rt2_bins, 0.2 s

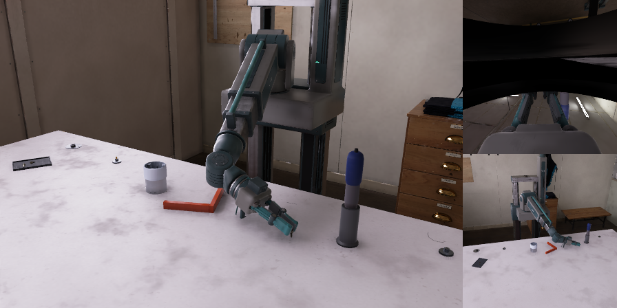R 595 369 32, 16 93 -33, -99 17 1, 8. Base. Camera 1390 753 515, -78 -53 -34, -56 83 0

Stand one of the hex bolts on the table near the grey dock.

0 128 128 127 128 128 128 255 128 128 128
